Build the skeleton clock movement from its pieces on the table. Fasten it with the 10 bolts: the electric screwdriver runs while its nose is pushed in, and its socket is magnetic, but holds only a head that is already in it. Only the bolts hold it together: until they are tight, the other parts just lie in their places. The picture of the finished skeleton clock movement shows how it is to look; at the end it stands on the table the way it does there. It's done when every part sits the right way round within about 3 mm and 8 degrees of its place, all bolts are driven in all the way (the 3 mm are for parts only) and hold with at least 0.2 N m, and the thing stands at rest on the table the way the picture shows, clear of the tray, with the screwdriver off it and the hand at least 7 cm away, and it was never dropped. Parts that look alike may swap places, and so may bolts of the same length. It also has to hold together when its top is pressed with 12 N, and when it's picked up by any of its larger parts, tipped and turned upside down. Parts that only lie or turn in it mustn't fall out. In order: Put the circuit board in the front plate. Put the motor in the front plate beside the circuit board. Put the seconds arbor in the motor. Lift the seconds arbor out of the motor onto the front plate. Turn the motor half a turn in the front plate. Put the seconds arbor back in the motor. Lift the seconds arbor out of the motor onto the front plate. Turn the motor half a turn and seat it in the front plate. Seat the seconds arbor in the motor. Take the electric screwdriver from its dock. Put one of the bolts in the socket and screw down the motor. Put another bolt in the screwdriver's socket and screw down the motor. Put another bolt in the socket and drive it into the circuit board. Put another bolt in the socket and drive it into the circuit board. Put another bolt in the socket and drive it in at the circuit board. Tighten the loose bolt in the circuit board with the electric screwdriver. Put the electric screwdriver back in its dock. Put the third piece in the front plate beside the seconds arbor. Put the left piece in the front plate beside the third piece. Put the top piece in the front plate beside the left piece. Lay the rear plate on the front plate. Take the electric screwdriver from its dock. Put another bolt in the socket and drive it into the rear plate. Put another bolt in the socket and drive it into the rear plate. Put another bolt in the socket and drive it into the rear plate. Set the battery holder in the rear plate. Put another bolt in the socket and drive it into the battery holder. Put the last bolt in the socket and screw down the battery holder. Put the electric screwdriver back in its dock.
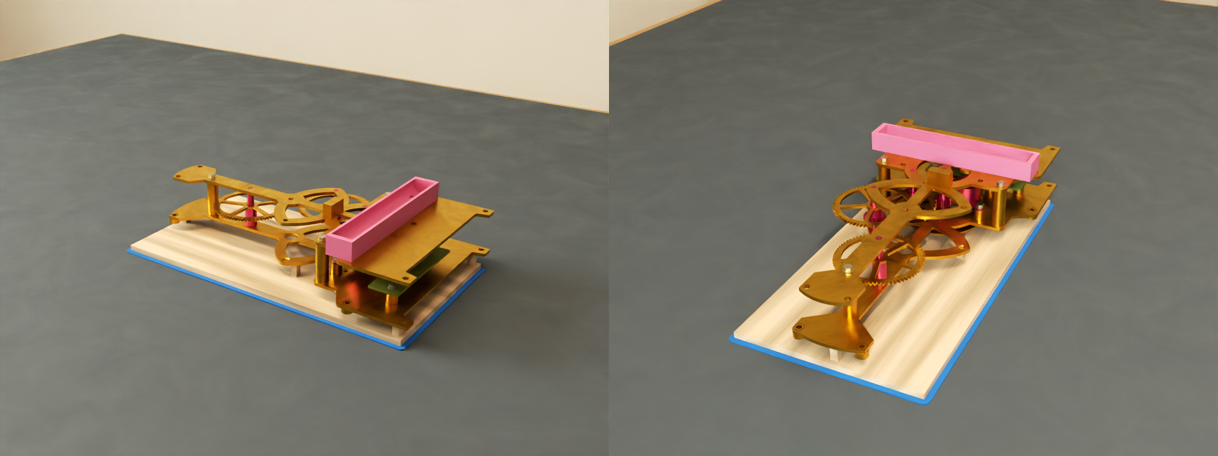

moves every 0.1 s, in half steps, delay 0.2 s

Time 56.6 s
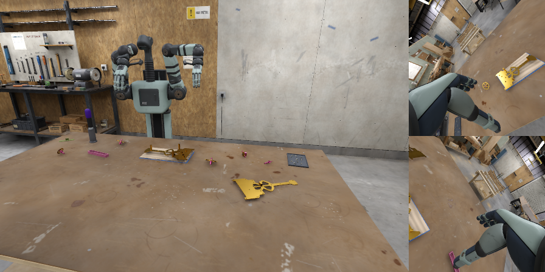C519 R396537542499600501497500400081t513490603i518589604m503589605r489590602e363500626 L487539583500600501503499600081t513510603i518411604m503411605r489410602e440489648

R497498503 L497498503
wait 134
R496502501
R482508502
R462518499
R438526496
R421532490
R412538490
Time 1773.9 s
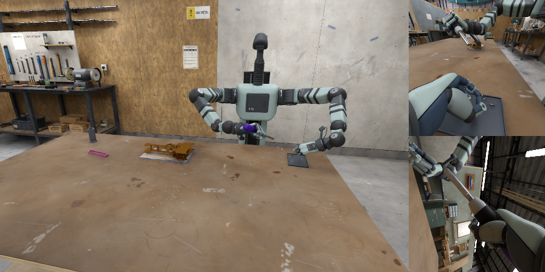C519 R569590491539544419568427494000t530555586i517530559m505530559r492526556e489554571 L622619521477564573594497533000t515467590i516457592m505462553r491464547e681550552

R511504503 L496496501511478491500
R511502503 L497496503510478493500
R511502505 L497494503511478494500
R511502505 L497496503511476494500
R511502505m500506485 L496496501510476493500
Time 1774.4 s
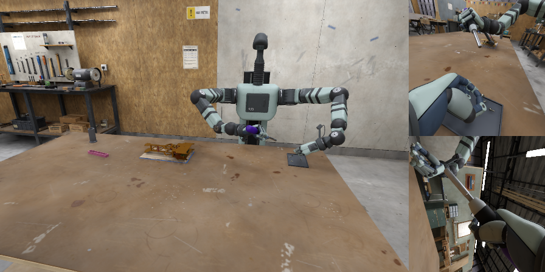C519 R572592491539543419568427494000t530555586i517530559m505530559r492526556e491555569 L621618521465558574585486551000t515467590i516457592m505462553r491464547e685550556

R513502504 L494494503507476493500
R514502505e507514493 L494492503507476493500e520504517
R514502505 L494494503507476493500
R511502505 L497496503507476493500
R511504503 L497494503506476494500
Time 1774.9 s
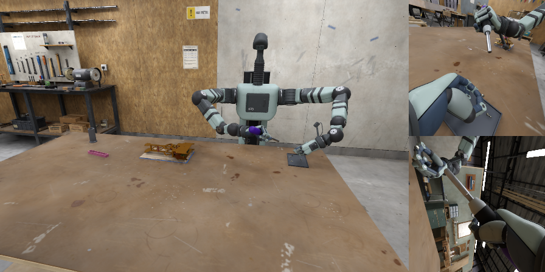C519 R576593492539543419568427494000t530555586i517530559m504530559r492526556e493557568 L620617521453555569570476567000t515467590i516457592m505462553r491464547e691550561

R511504503 L496494504507476496500
R511502503 L494494503508476494500
R511502503t498506497 L497494503507476493500
R510504504 L496494504507476493500
R510504504 L496494504507476493500
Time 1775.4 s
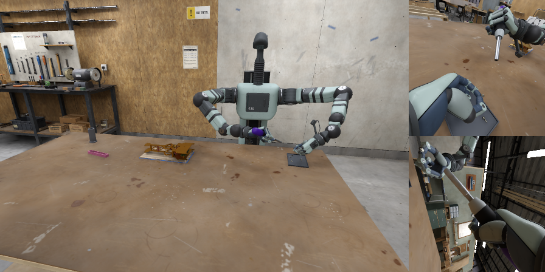C519 R579595492539543419568427494000t530555586i517530559m504530559r492526556e495558566 L619616521442554561554468578000t515467590i516457592m505462553r491464547e696549566

R510502504 L496494504506476494500
R510500504 L496494504504474496500
R513500504t498506496 L496496504503474494500
R513502504 L496494504500474494500i502511492
R513504504 L496494504500476494500
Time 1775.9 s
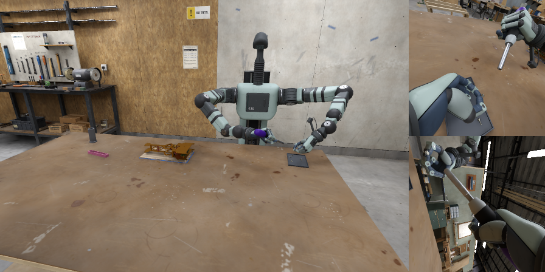C519 R583596492539543419568427494000t530555586i517530559m504530559r492526556e498559565 L618615521431554548530461587000t515467590i516457592m505462553r491464547e700549571

R513504504 L494494506500476494500
R514504503 L494494506499474496500
R511502503m501507485 L496494504499474496500
R511502505 L496494504499474496500
R510502507 L494494503500474494500
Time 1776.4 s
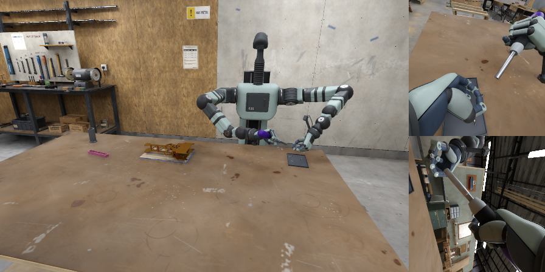C519 R587598492539543419568427494000t530555586i517530559m505530559r492526556e501561563 L617614521424558530506461592000t515467590i516457592m505462553r491464547e703550575

R510502507 L494496503500476494500
R507502507r500508483 L494494503499478496500
R506502508t498506496 L496494504499480496500
R506502508 L496496504499484496500
R506502508 L496498504500488497500
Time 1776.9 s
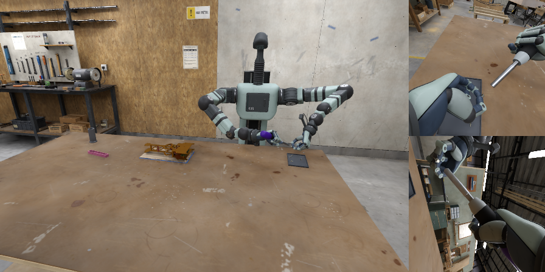C519 R589599493539543419568427494000t530555586i517530559m505530559r492526556e502562562 L616613520422561514486461591000t515467590i516457592m505462553r491464547e702548575

R504500504 L497496503500490497500
R503498503 L497496503500492497500
R501498504 L497496503499494499500
L497498503500496500500
L497498503500498500500
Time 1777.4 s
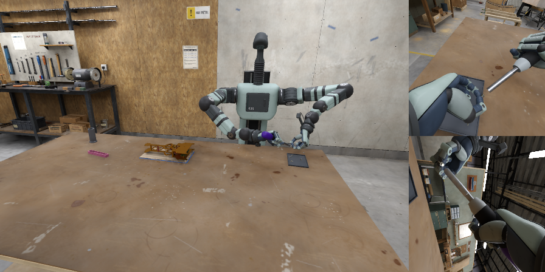C519 R591600493539543419568427494000t530555586i517530559m505530559r492526556e503563562 L615613520422563506476462589000t515467590i516457592m505462553r491464547e701546574

hold
Rm500507486
L500496503
hold
hold
hold
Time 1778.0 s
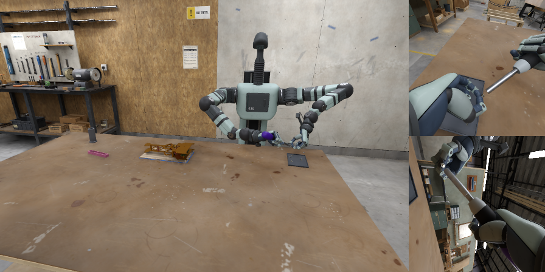C519 R591600494539543419568427494000t530555586i517530559m505530559r492526556e503563562 L615612520422563505475462589000t515467590i516457592m505462553r491464547e701546574

hold
hold
Rt499505496
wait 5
Rt498505498
hold
hold
Rt498505497
hold
hold
hold
Rm500506485
Ri500508488
hold
hold
hold
R503498506i501508488
R507498510
R509498511
R506498508
R503498506r499508484
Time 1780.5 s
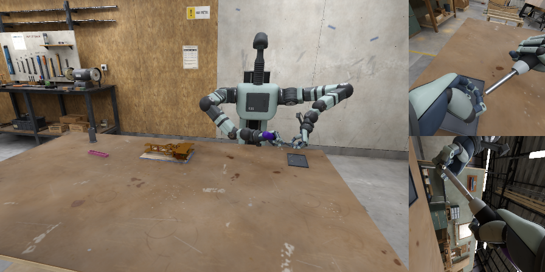C519 R592600495539543419568427494000t530555586i516530559m504530559r492526556e504563562 L615612520422563505475462589000t515467590i516457592m505462553r491464547e701546574

R501498504
R500498506i502508488
R500498506
hold
R499498504
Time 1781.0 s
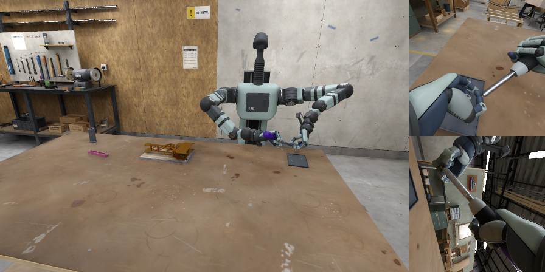C519 R593600495539543419568427494000t530555586i517530559m504530559r492526556e504563561 L615612520422563505475462589000t515467590i516457592m505462553r491464547e701546574

R497498506
R496500504
Rr500508484
R496502501
R499502501m501507485
R500500500
R503498500
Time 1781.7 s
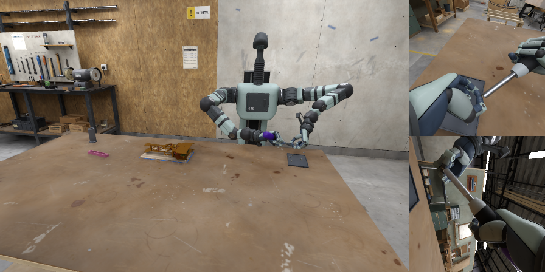C519 R593601495539544419568427494000t530555586i517530559m504530559r492526556e504563561 L615612520422563505475462589000t515467590i516457592m505462553r491464547e701546574

R503496500
R501494501
R501492504 L497498503
R500492506
R497492506
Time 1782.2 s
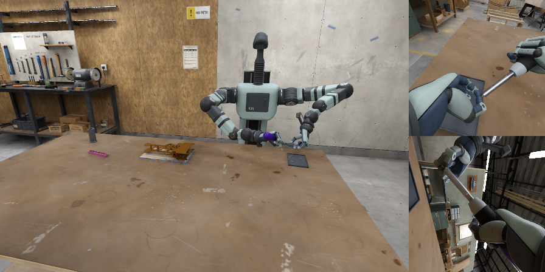C519 R593601495539544419568427494000t530555586i517530559m505530559r492526556e505563561 L615612520422563505475462589000t515467590i516457592m505462553r491464547e701546574

R497494506
R496496507i501508488
R496498507 L499500501
Rt498506496
R496500504
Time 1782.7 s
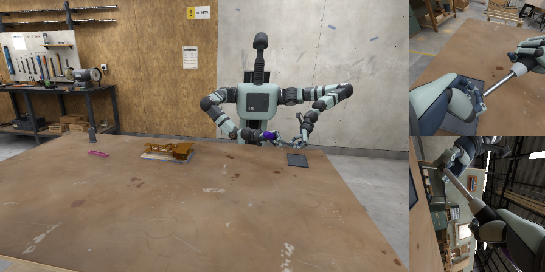C519 R593600496539543419568427494000t530555586i517530559m505530559r492526556e504563561 L615612521422563505475462589000t515467590i516457592m505462553r491464547e701546574

R497502503
R497500500
R500498500
R500496500
R500496503r500508483
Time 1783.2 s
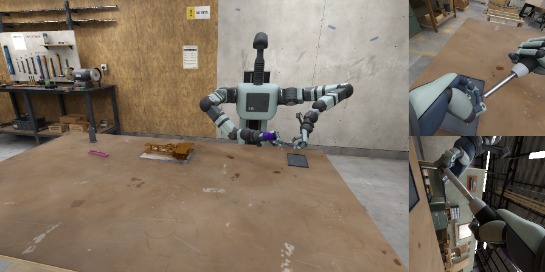C519 R593601495539543419568427494000t530555585i516530559m505530559r492526556e504563561 L615612520422563505475462589000t515467590i516457592m505462553r491464547e701546574

R500496503
Rm500507486
hold
Rt498505497
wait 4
Lt503487492
hold
hold
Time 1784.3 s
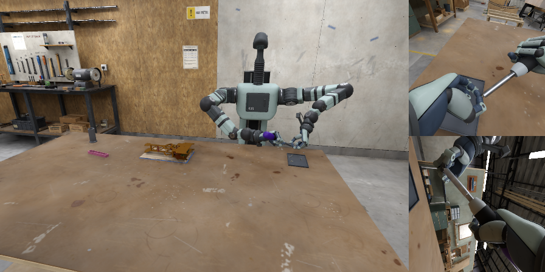C519 R593601495539543419568427494000t530555585i516530559m505530559r492526556e504563561 L615612520422563505475462589000t515467590i516457592m505462553r491464547e701546574

Rt499505497
R499500504506504503500
R496504507517510508500
R495506509526514514500
R495506509529516516500
R493506510529518516500e500458506
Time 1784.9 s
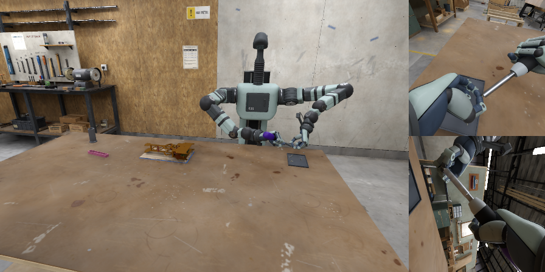C519 R592602496532554422571432483000t530555586i516530559m505530559r492526556e504558562 L615613520422563505475462589000t515467590i516457592m505462553r491464547e701546574

R492506511529518516500t498505497
R492506511530516515500
R495500511529516516500r500508484
R493500510523514514500
hold
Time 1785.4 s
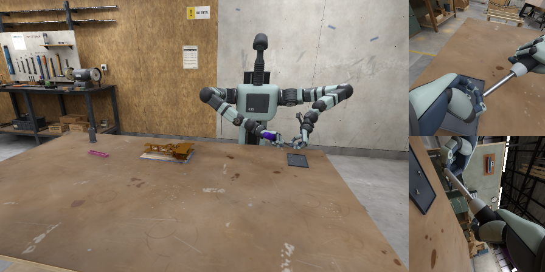C519 R590605498512576436575450456000t530555586i516530559m504530559r492526556e505546563 L615612521422563505475462589000t515467590i516457592m505462553r491464547e701547574

Rm500506485
R499498504501500501500
hold
hold
Rr500509485
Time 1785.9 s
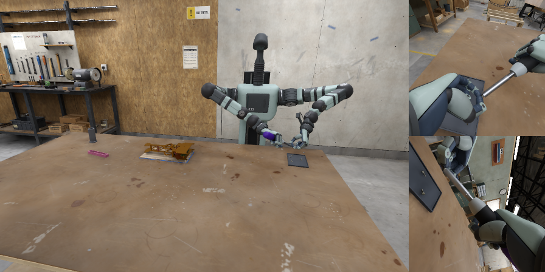C519 R589606498508579439575455451000t530555586i516530559m504530559r493525555e507544563 L615612520422563505475462589000t515467590i516457592m505462553r491464547e701547574

hold
Rm501506485
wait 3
R499498507504502501500
R496500507514506508500r499509486
R493500510521512512500
R495500511526514514500
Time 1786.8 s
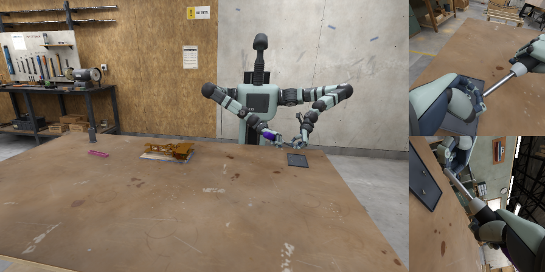C519 R588606499503583445574461446000t530555586i516530559m505530559r493525555e508542563 L615612520422563505475462589000t515467590i516457592m505462553r491464547e701547574

R495500511526514514500
R493500513526514514500
R493500513526514514500
R493496513526514516500e539486494
R493496510521512512500
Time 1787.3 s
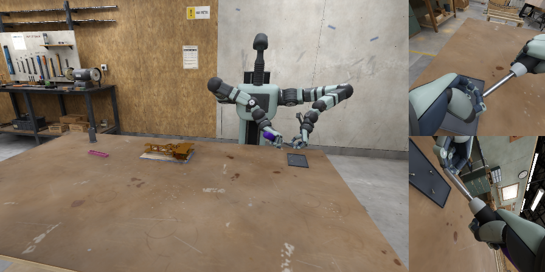C519 R586608502486593466569485429000t530555586i516530559m505530559r493525555e517535562 L615612520422563505475462589000t515467590i516457592m505462553r491464547e701547574

R496498507511506505500i502508488
hold
R497494503501500501500
Rr499510487
hold
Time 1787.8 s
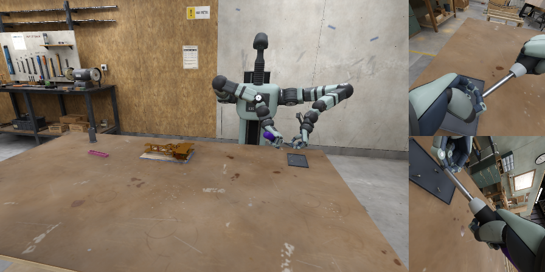C519 R585608503480595474566494425000t530555586i517530560m505530559r493525555e522534561 L615612520422563505475462589000t515467590i516457592m505462553r491464547e701546574

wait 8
R500496503
hold
Rr499510487 Lt502489493i502509493
R499496501 Lt501495497i501504497
Lt500501500i501500500
Ri501508487 Li500499500
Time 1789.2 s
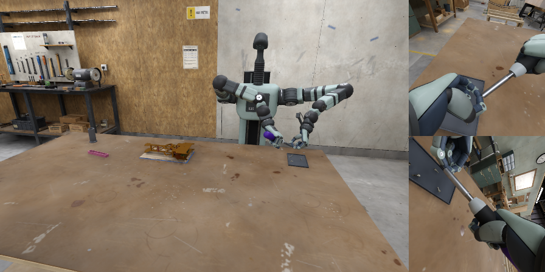C519 R585608503480594474566494425000t530555586i517530560m505530559r492526555e522534561 L615612520422563505475462589000t515467590i516457592m505462553r491464547e701546574

L497500503t500501500
R499496504500500497500 Lt500501500i499498501
Rr499510488 Lt500503500i500497500
Lt500506500i500494500m500500502r500501502
Lt499506500i499494500m500500505r500501504
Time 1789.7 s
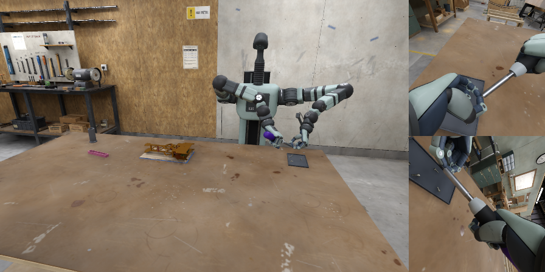C519 R585608503480595474566493425000t530555586i516530559m505530559r492526555e522534561 L615613520422563505475462589000t516469590i516455592m505462553r491464547e701547574

Rm500506485 Lt499504500i499496500m500501506r500501504
Lt499500500m500501506r500501505
Lt500497500r500501504
Lt500497500r500501503
Lm500500502
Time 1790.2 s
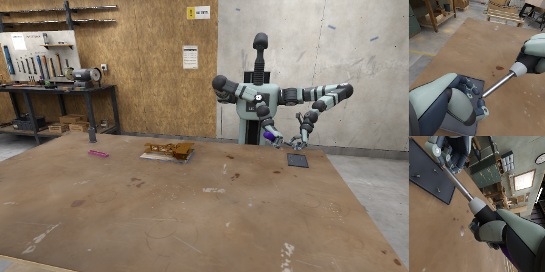C519 R585608503481595474566493425000t530555586i516530559m504530559r492526556e522534561 L615613520422563505475462589005t515474590i515449592m505464560r492466554e701547574

Lr500500501
hold
Rr500509487
hold
hold
R500498503r499509487
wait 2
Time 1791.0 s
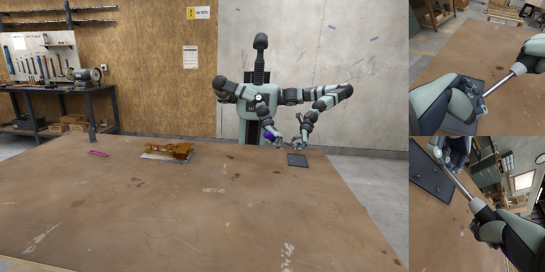C519 R586608503481595474566493425000t530555586i516530559m504530559r493526556e522534561 L615613520422563505475462589003t515472590i515449592m505464562r491466555e701547574

Rm501506485
hold
hold
Ri502508487
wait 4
Rr499509486
hold
hold
hold
Rm500506485
hold
hold
hold
R496494501 Lt500502500i500499499
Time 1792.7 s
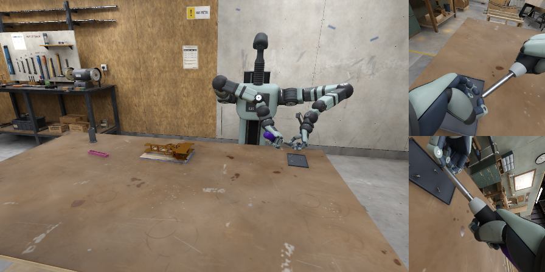C519 R586608503481595474566493425000t530555586i517530559m504530559r492526555e522534561 L615613520422563505475462589003t515472590i515449592m505464562r491466555e701547574

R486486495 L501496501500502497500
R473476488 L503496497498504493500
R459458488499500501500 L504494496496506490500
R446444493497502506500i501508487 L504492496496508487500
R429450501497506514500 L507492496495508485500
R414468509498510520500 L508492494494508483500
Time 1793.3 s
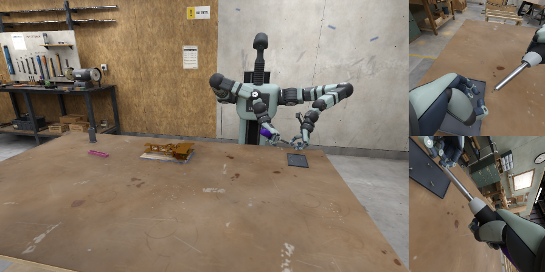C519 R577600500479594473566494425000t530555586i517530559m504530559r492526555e516530565 L616612519427568507476466591005t515474590i515448591m505464562r491466555e700544573

R405478512496512521500 L507492493494510483500
R405478512495510523500e469482526 L507492493494510483500
R404476513495510523500r500509487 L507492493495510485500
R407474516495512523500 L507492493494510486500
R410472516496512524500m501506485 L508492494493510485500
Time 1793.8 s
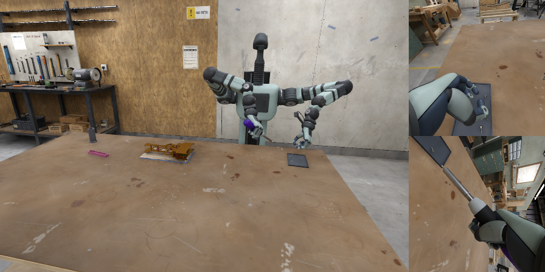C519 R552593502458587473559503419000t530555586i516530559m504530559r492526555e507523573 L619611517439578509480473594005t515474590i515448591m505464562r491466555e697540571

R410472519496512524500 L510494496494510483500
R408478517496510521500e471490525 L508494494494510483500
R404482519496510521500i502508487r499509487 L507492493494510483500
R401482519495512523500 L508494494495510485500
R403480517495512523500 L510494496495510485500
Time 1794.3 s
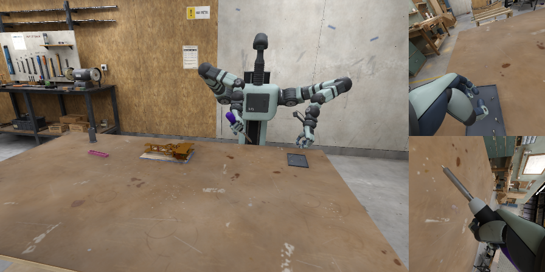C519 R526587507438574475549511414000t530555586i516530559m505530559r493526555e500518581 L622609515452587509486482597005t515474590i515448591m505464562r491466555e694536570

R408476515495510523500e472500523 L510494496494510483500
R407476516495512523500 L508494494494510483500
R406480515496512521500 L508494494494510483500
R405480512496510521500 L508496494495508485500
R407480513495510523500e472510520 L508494494495510485500
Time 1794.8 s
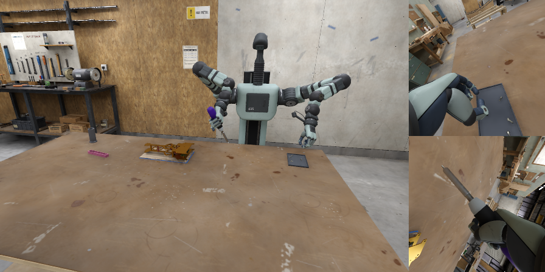C519 R497581511420556480535517408000t530555586i517530559m505530559r493526555e492517589 L625608512468594508494489599005t515474590i515448591m505464562r491466555e691532569

R407480516495512523500 L508492494494510483500
R406480517495512523500 L508492494494510483500
R406478517495510523500 L508492494495510485500
R406474517495510523500e468518528 L508494494495510485500
R406472517496512521500m500506485 L510494493493510485500
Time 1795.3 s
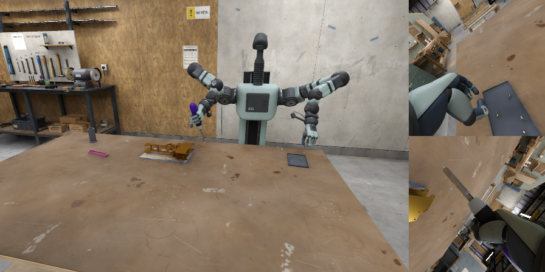C519 R471575515408537486522519404000t530555586i517530559m505530559r493526555e484519596 L628607510483598506502494600005t515474590i515448591m505464562r491466555e688529567

R406476517496512521500 L510494493493510485500
R411480517495510523500 L511494494495508485500
R427494513496508518500 L510494496496508487500
R449508507497506511500i501508487 L507496498496506490500
R472520503e487522499 L506496500497504492500e494502494
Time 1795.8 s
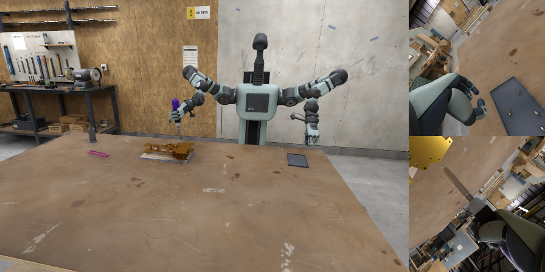C519 R447571519402518494509519402000t530555586i517530559m504530559r493526555e477524603 L630606508496600502510499600005t515474590i515448591m505464562r491466555e685526567

R492526500499500501500 L506496500498504493500
R501516501
L501498501
hold
Rr499509488
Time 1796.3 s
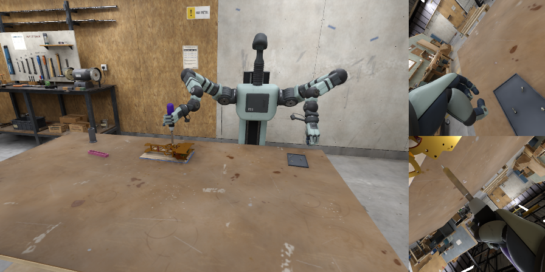C519 R445576519401516495508519402000t530555586i516530559m504530559r493526555e475527603 L631605507501600501512499599005t515474590i515448591m505464562r491466555e684526566

Rt498504498
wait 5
Rt498505497
hold
hold
Ri502508487
